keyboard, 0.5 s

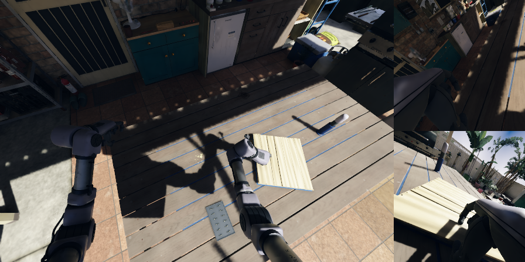R 374 812 284, 19 98 10, 96 -16 -24, 21, tips 15 22 109, 23 71 110, 5 45 63, -12 43 56, -28 40 50. L -385 606 318, 0 100 0, -17 0 -99, 30, tips 15 -15 109, 24 -78 109, 5 -44 74, -11 -40 66, -27 -38 59. Base. Head 0 60. Camera 1595, 0 87 50, 100 0 0

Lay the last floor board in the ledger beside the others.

R> f6 x15
